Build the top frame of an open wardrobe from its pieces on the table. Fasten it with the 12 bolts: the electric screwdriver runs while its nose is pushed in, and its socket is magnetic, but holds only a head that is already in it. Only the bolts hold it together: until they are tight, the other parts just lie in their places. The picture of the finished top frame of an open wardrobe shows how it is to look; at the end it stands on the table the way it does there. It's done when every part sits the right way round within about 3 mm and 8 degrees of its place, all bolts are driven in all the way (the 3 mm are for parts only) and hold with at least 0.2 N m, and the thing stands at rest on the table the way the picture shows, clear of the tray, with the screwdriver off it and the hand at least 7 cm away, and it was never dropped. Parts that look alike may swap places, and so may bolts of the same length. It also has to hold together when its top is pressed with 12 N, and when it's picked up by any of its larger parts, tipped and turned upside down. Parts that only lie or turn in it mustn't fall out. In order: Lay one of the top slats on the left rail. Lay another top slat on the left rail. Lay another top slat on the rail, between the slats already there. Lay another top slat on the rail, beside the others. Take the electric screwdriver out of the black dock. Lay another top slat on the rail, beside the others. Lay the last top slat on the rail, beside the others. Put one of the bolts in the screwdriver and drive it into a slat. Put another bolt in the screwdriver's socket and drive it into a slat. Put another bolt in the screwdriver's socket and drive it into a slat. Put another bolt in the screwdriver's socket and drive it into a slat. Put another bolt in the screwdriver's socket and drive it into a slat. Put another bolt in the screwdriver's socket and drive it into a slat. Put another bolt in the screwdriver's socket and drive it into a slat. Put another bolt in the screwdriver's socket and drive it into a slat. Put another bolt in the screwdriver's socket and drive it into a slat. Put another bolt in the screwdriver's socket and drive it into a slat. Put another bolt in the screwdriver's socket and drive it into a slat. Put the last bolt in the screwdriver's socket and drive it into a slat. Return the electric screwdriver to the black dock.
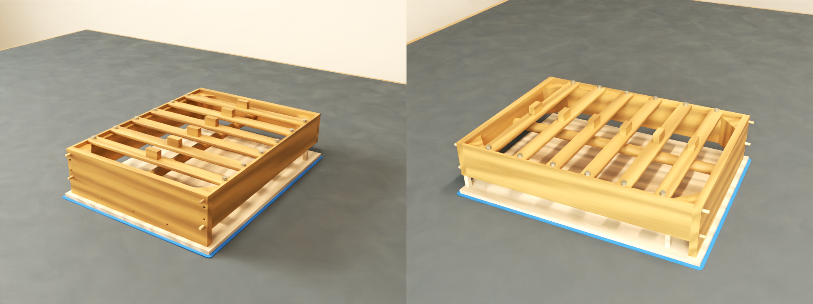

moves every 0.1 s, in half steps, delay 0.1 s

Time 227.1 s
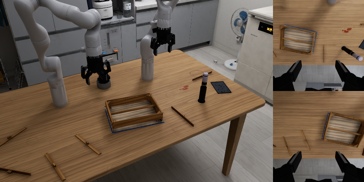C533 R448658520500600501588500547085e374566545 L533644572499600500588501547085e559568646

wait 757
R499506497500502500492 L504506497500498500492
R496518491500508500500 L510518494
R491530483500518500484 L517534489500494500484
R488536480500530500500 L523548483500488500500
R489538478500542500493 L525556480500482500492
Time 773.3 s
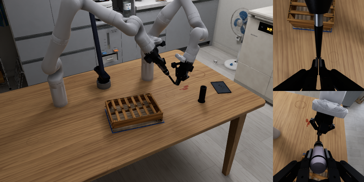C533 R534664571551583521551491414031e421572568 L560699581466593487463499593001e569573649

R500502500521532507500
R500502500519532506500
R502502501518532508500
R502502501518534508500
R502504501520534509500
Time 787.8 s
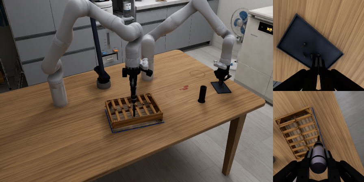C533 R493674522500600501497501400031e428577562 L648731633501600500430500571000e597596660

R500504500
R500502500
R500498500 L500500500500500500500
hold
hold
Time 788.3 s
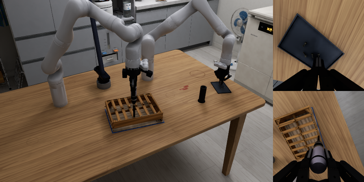C533 R493675522500600501497501400031e428577562 L648731633500600500430500571000e598596660

hold
hold
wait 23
L500500500500500500514
L500500500500500500509
hold
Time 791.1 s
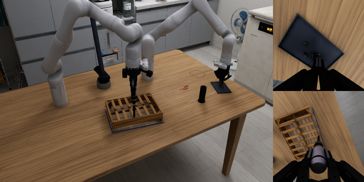C533 R493675522500600501497501400031e428577562 L648731633500600500430500571000e597596660

hold
hold
R500500500
R499502502 L497500501
R500502504 L496496500
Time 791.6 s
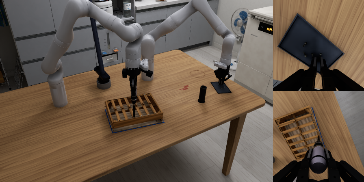C533 R493675522500600501497501400031e428577562 L648731633500600500430500571008e597596660

R500502504 L497490501
L501488498
R498500499 L501492498
R499500497 L500496500
hold
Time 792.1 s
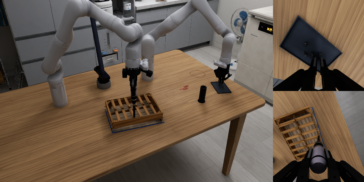C533 R493675523501600500497500400031e428577562 L647729633500600500430500571008e596595660

hold
hold
hold
hold
hold
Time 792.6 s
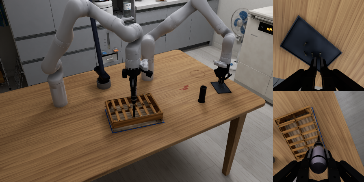C533 R493675522500600501497501400031e428577562 L648729633500600500430500571008e596595660

hold
hold
hold
hold
hold
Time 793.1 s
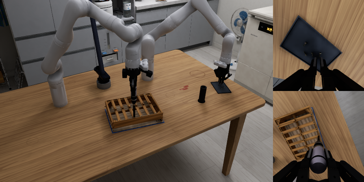C533 R493675522501600501497501400031e428577562 L647729633500600500430500571008e596595660

hold
hold
hold
hold
hold
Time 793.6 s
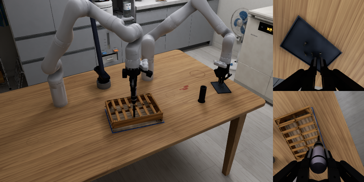C533 R493675522501600501497501400031e428577562 L647729633500600500430500571008e596595660

hold
hold
hold
hold
hold
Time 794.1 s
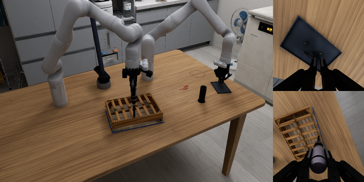C533 R493675522500600501497501400031e428577562 L647729633500600500430500571008e596595660

hold
hold
hold
hold
hold
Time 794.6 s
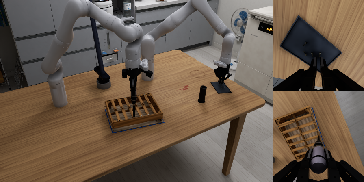C533 R493675522500600501497501400031e428577562 L647729633500600500430500571008e596595660

hold
hold
hold
hold
hold
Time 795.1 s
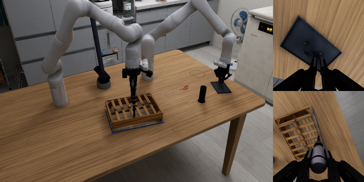C533 R493675522500600501497501400031e428577562 L647729633500600500430500571008e596595660

hold
hold
hold
hold
hold
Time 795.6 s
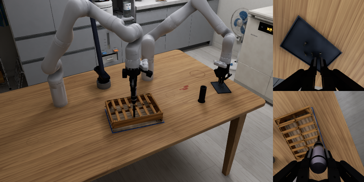C533 R493675522500600501497501400031e428577562 L647729633500600500430500571008e596595660

hold
hold
hold
hold
hold
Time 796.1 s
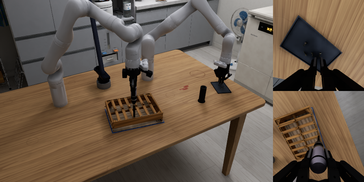C533 R493675522500600501497501400031e428577562 L647729633500600500430500571008e596595660

hold
hold
hold
hold
R500502500 L500498500
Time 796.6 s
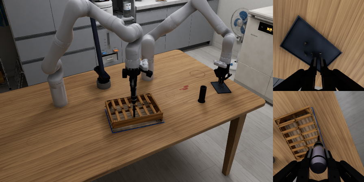C533 R493675522500600501497501400031e428577562 L647729633500600500430500571008e596595660

R497508501 L498492499
R496512503 L498488499
R496514503 L497492501500504500500
R499516502 L497498501499508502506
L497502501499514502500
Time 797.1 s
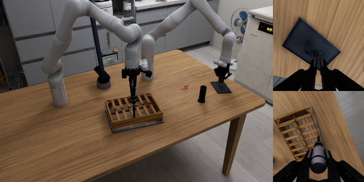C533 R493676522501600500497501400031e427577562 L647727633500600500431500572008e596594661

L500502500500518500500
R497512501 L499502502500518500500
L500502500500514500496
L498506499500510500500
L498508499
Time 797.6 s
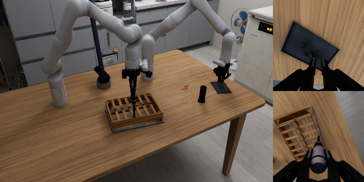C533 R493676522501600501497501400031e427577562 L647727633500600499441500581014e596594663

L499508502
R499514502 L499508502
hold
hold
hold
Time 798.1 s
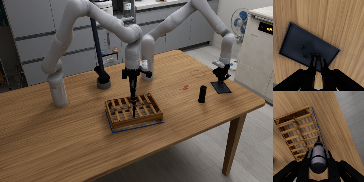C533 R493676522501600500497501400031e428577562 L646729633500600499443501582010e597595663

hold
hold
R497514501
hold
hold
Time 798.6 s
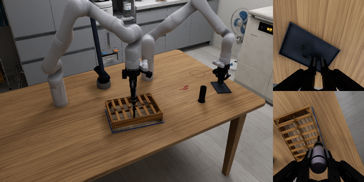C533 R493677522501600500497500400031e428577562 L646729633500600499443501582010e597595663

hold
hold
hold
hold
hold
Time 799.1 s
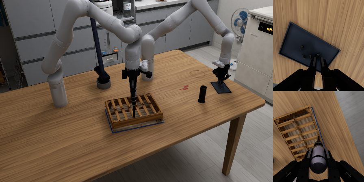C533 R493677522501600501497501400031e428577562 L646729633500600499443501582010e597595663

hold
hold
R497514501
hold
hold
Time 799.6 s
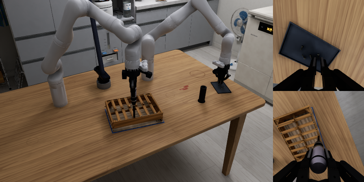C533 R493677522501600501497501400031e427577562 L646729633500600499443501582010e597595663

hold
R499514502
hold
hold
hold
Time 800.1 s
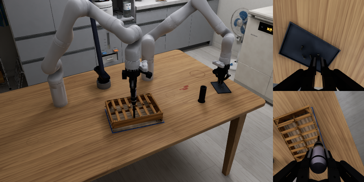C533 R493677522501600501497501400031e428577562 L646729633500600499443501582010e597595663

hold
hold
hold
R497512501
hold
